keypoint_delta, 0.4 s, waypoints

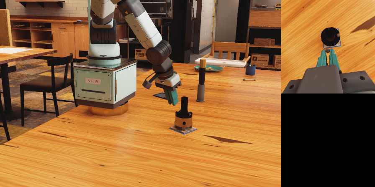R 134 366 1216, 30 91 29, 67 2 -74, 11. Camera 498, 0 27 96, 100 -1 0

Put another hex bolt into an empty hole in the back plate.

R507511492516496496501496511
